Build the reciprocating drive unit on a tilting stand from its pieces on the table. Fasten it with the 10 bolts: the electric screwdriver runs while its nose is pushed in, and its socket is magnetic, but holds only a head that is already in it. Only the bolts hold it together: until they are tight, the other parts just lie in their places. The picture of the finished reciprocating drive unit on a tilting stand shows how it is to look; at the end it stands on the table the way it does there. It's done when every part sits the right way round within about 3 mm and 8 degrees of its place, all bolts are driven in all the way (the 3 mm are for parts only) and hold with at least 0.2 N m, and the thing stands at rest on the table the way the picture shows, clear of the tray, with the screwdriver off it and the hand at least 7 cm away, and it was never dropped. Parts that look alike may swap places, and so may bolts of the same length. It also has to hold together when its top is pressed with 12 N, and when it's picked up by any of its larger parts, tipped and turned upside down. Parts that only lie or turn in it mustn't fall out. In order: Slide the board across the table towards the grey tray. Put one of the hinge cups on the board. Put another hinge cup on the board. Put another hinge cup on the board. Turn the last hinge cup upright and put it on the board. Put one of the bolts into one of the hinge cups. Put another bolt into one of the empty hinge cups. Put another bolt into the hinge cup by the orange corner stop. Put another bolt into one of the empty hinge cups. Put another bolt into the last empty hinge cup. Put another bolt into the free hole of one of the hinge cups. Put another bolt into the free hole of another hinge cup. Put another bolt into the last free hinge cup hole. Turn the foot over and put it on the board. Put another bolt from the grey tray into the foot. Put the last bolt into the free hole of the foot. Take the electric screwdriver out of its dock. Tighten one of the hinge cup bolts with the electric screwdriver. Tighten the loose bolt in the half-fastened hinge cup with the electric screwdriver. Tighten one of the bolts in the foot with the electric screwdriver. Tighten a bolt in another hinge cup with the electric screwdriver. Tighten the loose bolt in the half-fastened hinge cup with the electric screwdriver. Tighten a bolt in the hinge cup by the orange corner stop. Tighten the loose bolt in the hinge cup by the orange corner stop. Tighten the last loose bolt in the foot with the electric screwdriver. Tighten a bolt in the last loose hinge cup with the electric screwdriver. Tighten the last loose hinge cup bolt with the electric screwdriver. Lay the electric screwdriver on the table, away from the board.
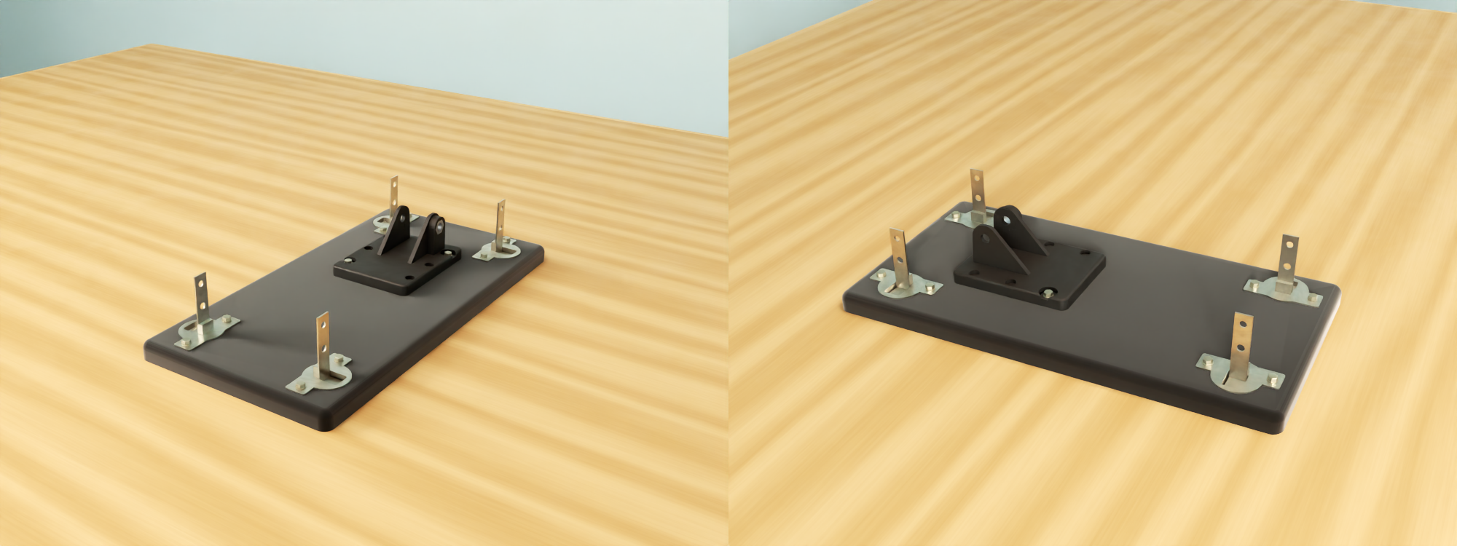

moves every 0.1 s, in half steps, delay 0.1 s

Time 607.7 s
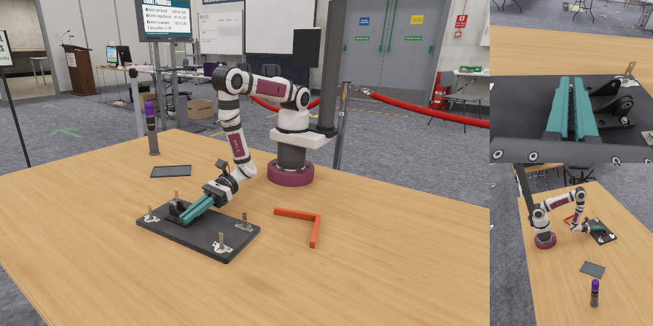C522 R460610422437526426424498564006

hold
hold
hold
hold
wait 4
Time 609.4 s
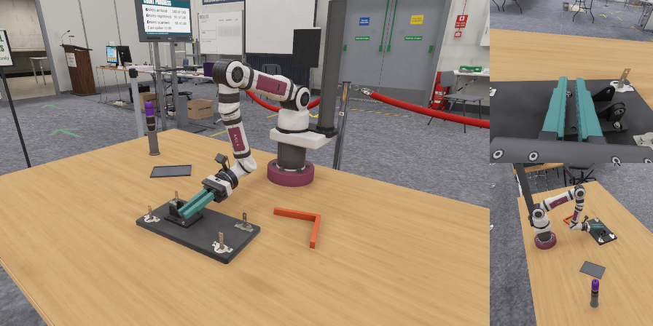C522 R459605423437526427424498564011

R456450562518488505533
R451458570521484505500
R455466570525482506500
R460472567529482506500
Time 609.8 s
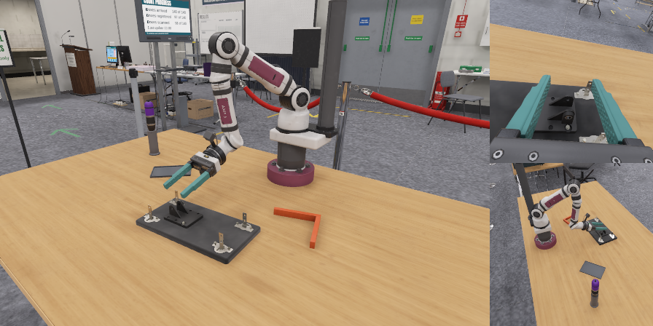C522 R451594436443534425418489557058

R464476565532480505500
R464476564530480504500
R465478562529480506500
R463478561531482507500
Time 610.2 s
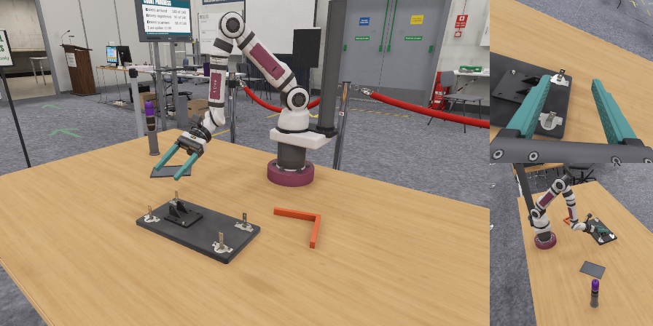C522 R442588450453548426412475539058

R464478564532482505500
R466478564530480504500
R464480565530480504500
R464480567531482507500
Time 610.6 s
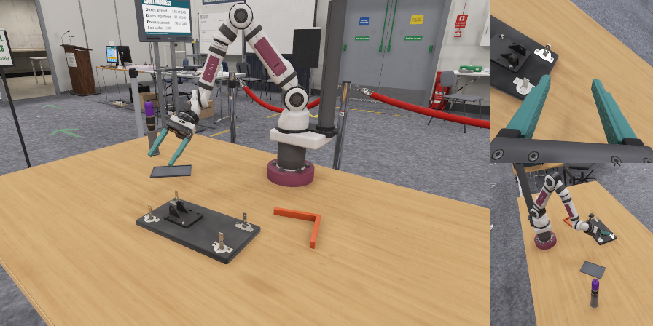C522 R435583464461562432409464519058

R466478568531482507500
R466476566530480504500
R468476564530480504500
R468476564530480504500
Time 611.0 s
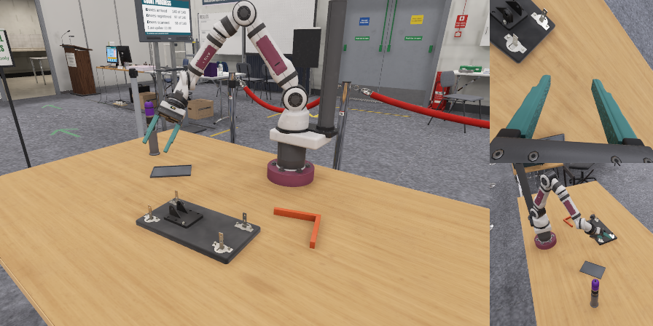C522 R427578480467575442409458497058

R468478564530480504500
R470478566530480504500
R470478568530480504500
R472478569530480504500
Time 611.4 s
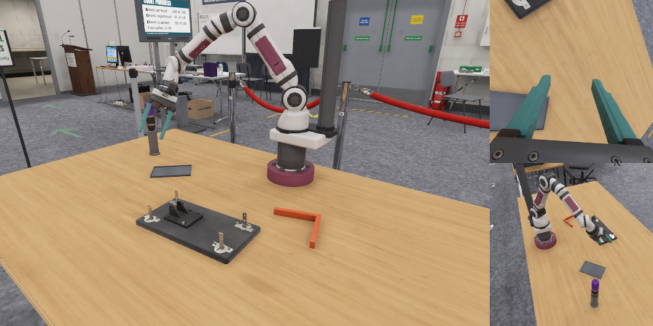C522 R420572495472585456413458474058

R472478567530480504500
R472478567532480505500
R474478567531480507500
R474478565529480506500
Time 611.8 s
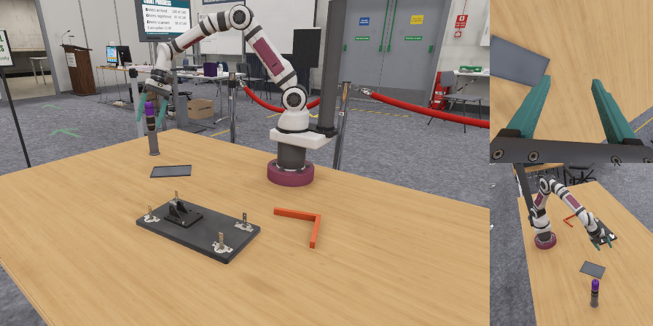C522 R413567511474592472420463452058

R474480565530480504500
R474480567530480504500
R473478571530478504500
R473478571530478504500
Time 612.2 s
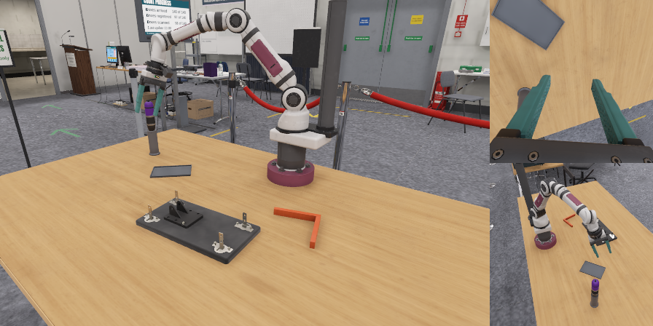C522 R407561526472595488430472434058

R473476571532480505500
R475474573532480505500
R475474577530480504500
R474474583528480504500
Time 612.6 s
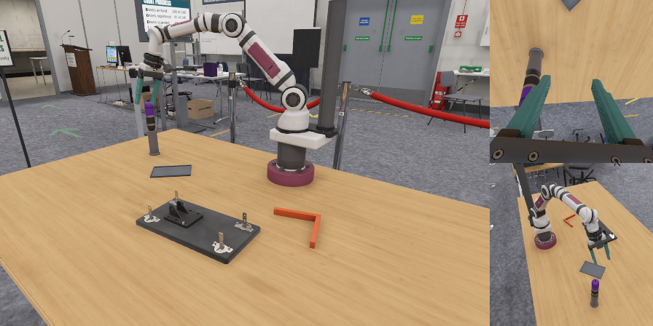C522 R402555543469595506443486419058

R471476585524484503500
R474484581518488503500
R478500569512492502500
R485520548506496501500
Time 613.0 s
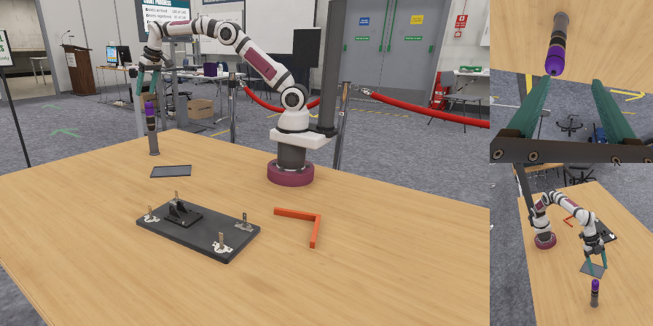C522 R396549561465592518453499412058

R490538525
R495548509502498500500
R498548502
R500536498
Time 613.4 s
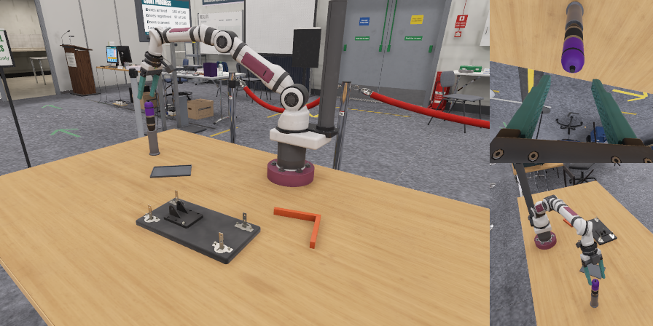C522 R394556569464591520455502411058

R500518498
hold
hold
hold
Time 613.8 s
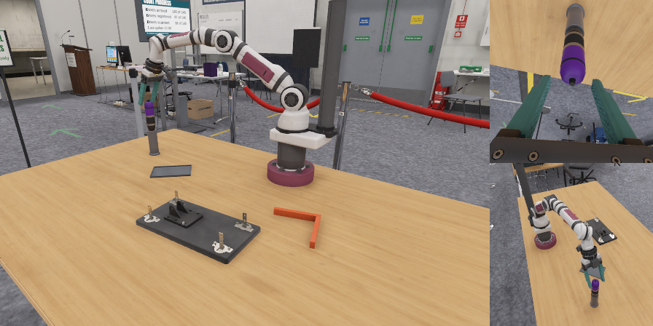C522 R394561569464591520455502411058

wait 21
R500506500
R500522500
R502540500
R500556500
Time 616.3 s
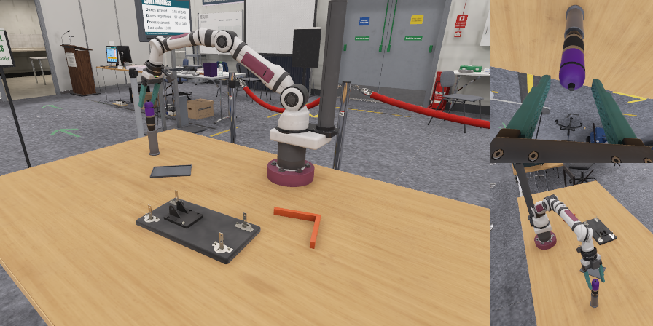C522 R394564569464591520455502411058

R500560500
R500550500
R500532500500500502460
R500514500500500500460
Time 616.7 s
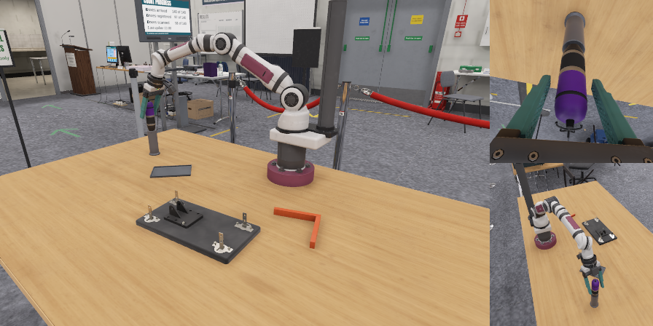C522 R394575569464591520455502411058

R500504500500500500460
R500500498500500500460
R502500500500500500490
R502500500500500500490
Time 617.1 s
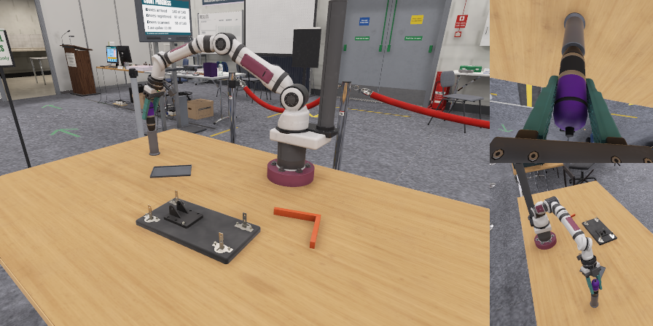C522 R394576569464591520455502411036

R502500500498500500490
hold
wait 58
R500498498
R502480498
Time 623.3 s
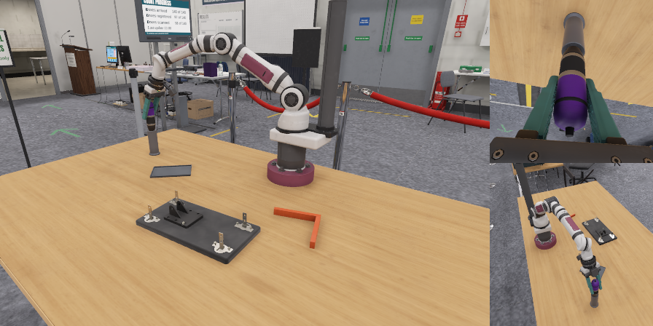C522 R394576569463591520455501411036

R503458496
R502428498
R500408502
R497404504
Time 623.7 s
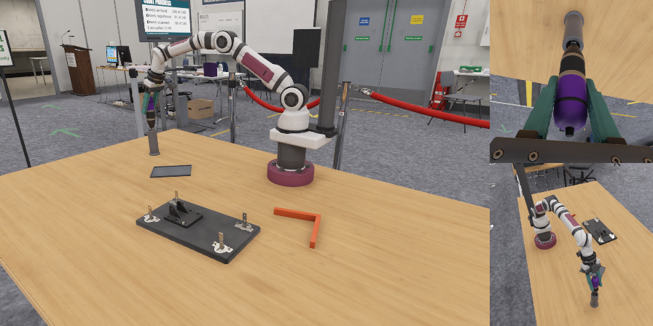C522 R395568568464591519455501411036

R496408501
R497422495
R500440488
R507460469502502500500
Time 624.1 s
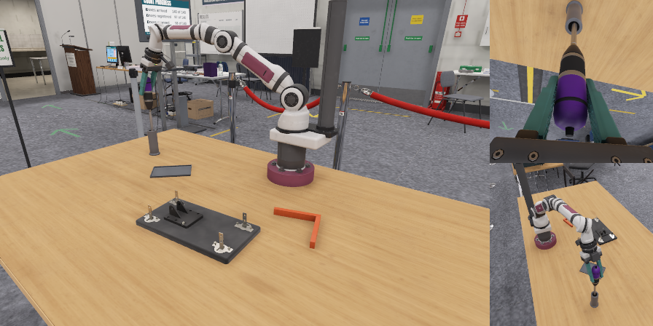C522 R394549568464591519455501411036

R512476447
R517492424500504500500
R524502406498506500500
R529506401498508500500
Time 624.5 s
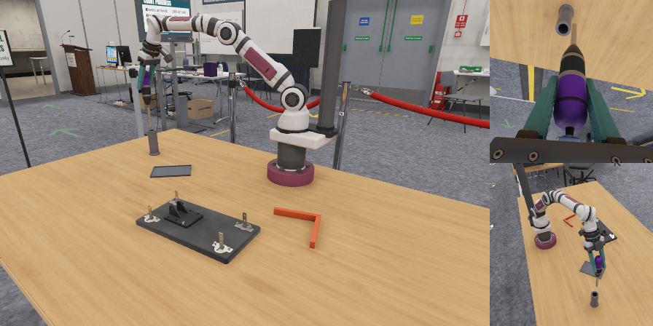C522 R397544558464591521453502412036

R531508399498510500500
R531506399498512498500
R529506399498512498500
R527506399498512498500
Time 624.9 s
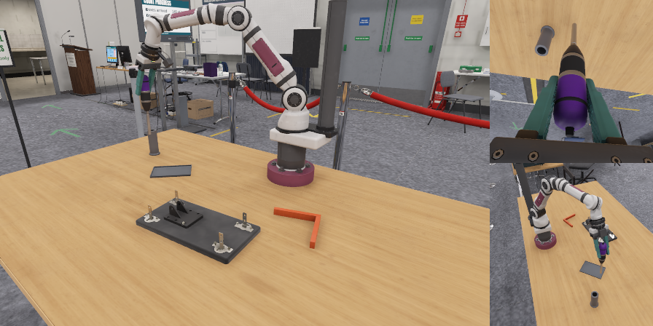C522 R403546536465591524447502415036

R526508395498512500500
R526508395498512500500
R525508397498512500500
R523508400498512498500
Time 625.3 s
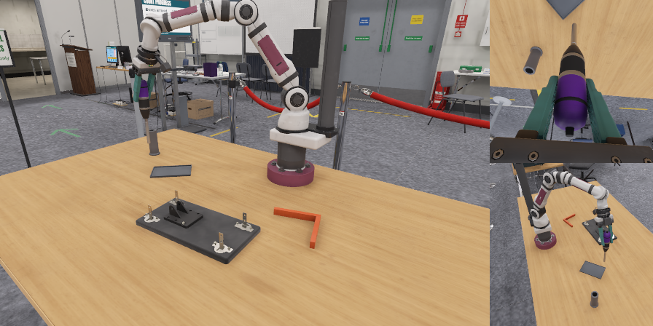C522 R409548514468591527439502421036

R520508402498512498500
R523510400498512500500
R527510397498512500500
R527510397498512500500
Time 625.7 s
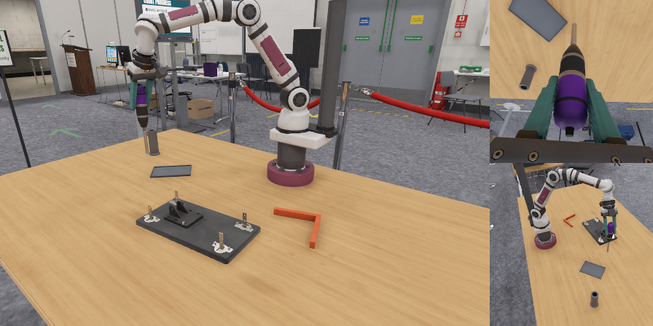C522 R414550493471591529432502427036

R525508399500512500500
R523506398500512500500
R521506398498512500500
R523508398498512500500
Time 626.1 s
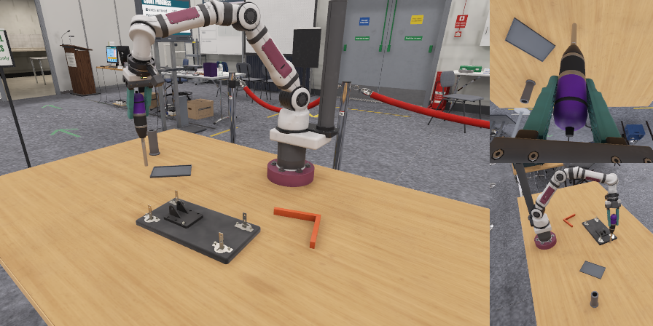C522 R420552471473591533426502433036

R525508397498512500500
R525508397498510500500
R525510397498508500500
R524514404500506500500
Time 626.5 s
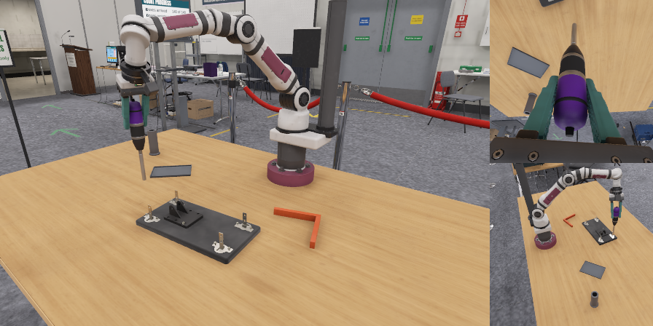C522 R425554449477591534420502440036

R520518418500504500500
R513524441
R506528462498502502500
R503524480
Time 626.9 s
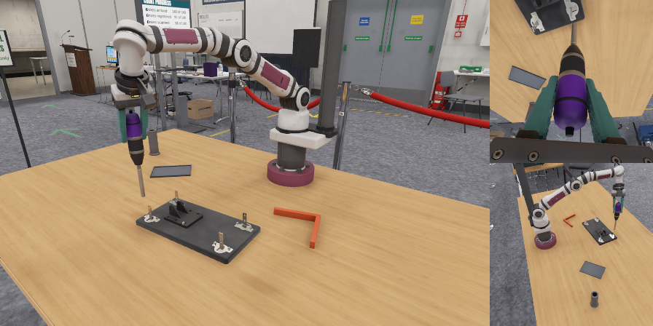C522 R430558432478591535418502442036

R501518494
R500510500
R500502500
hold
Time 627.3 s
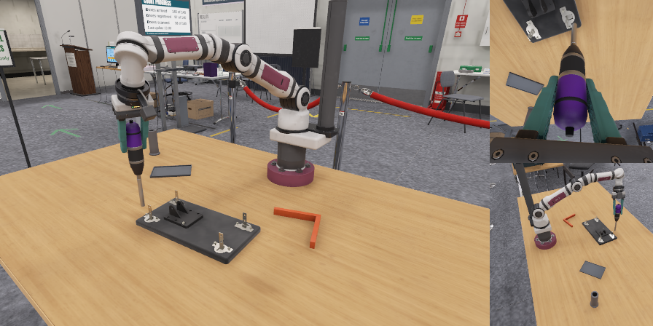C522 R430562430477591535418501443036

hold
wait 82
R500498502
R495498521
R492498543500500498500
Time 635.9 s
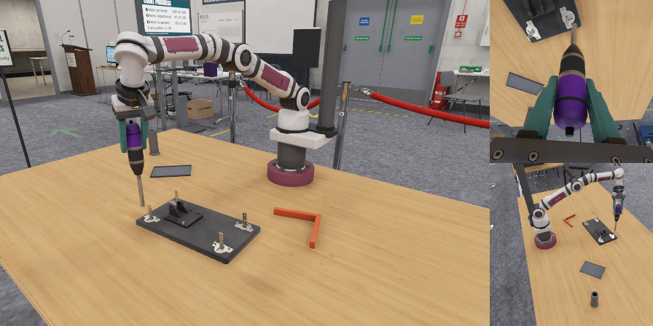C522 R430562430477591535418501443036

R494504538
R500510516
R499518504
R500524500
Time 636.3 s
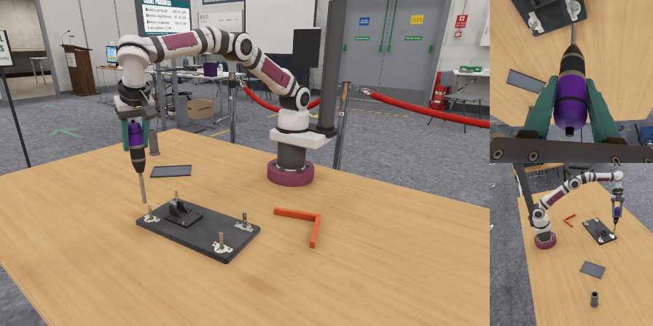C522 R429564436478591535418502443036

R500526500
R500524498
R500520498
R502514500
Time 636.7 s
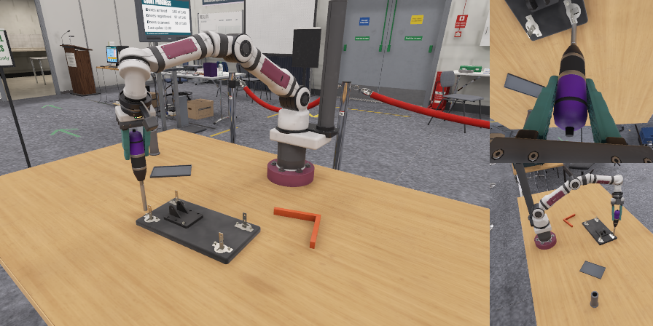C522 R429570436478591535418502443036

R500510500
R500508500
R500506500
R502506500
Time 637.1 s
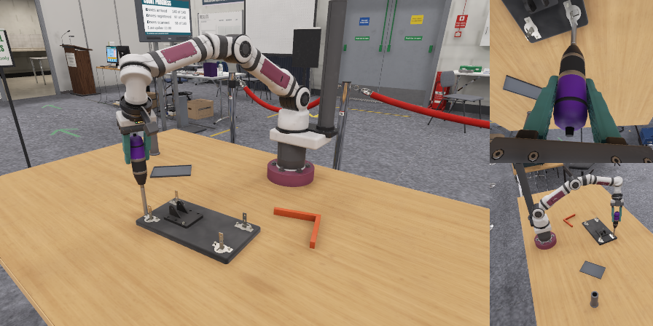C522 R429572436478591535418502443036

R502508500
R500508500
R500508500
hold
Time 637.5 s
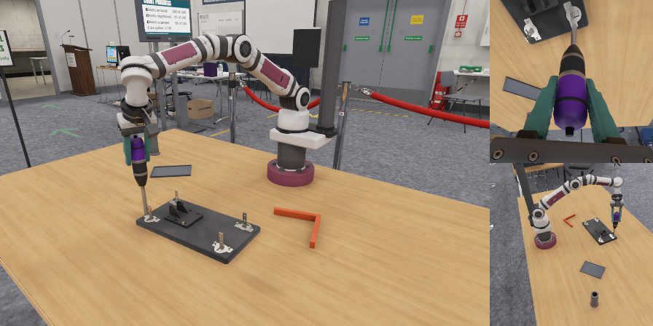C522 R429573436478591535418502443036

hold
hold
hold
hold
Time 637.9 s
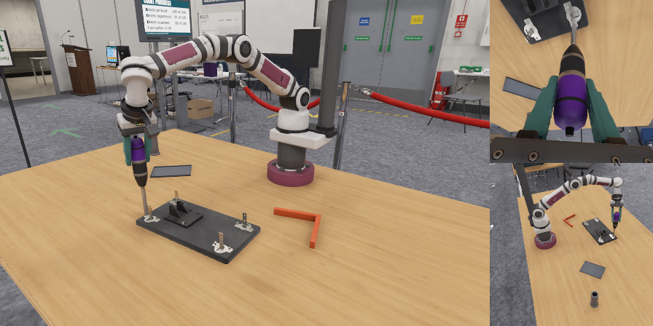C522 R429573436478591535418502443036

R500506500
hold
hold
hold
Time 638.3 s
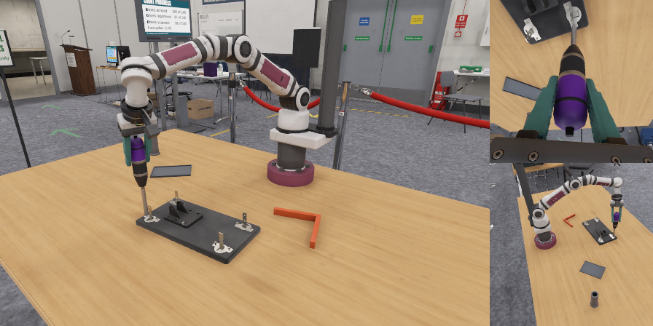C522 R429574436478591535418502443036

hold
hold
hold
hold
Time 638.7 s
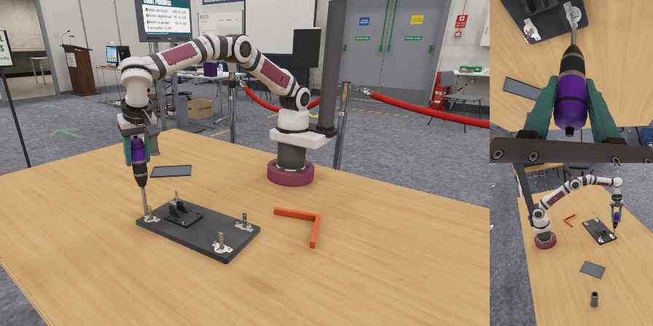C522 R429574436478591535418502443036

hold
hold
hold
hold
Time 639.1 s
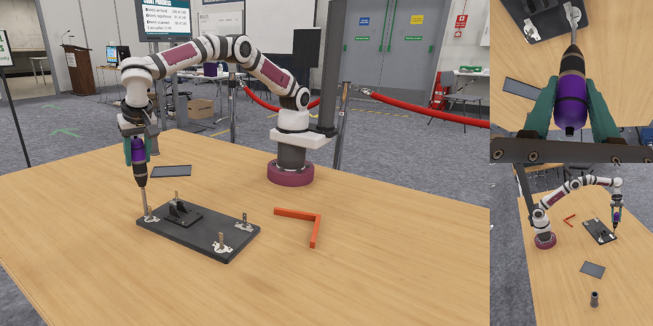C522 R429574436478591535418502443036

hold
hold
hold
hold
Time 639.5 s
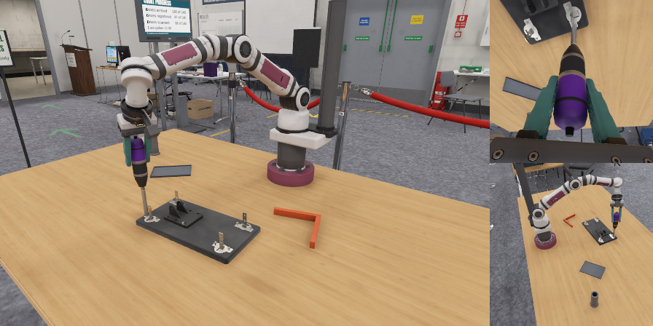C522 R429574436478591535418502443036

hold
hold
hold
hold
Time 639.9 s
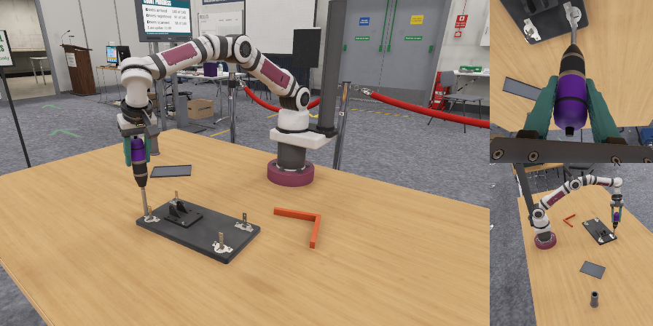C522 R429574436478591535418502443036

hold
hold
hold
hold
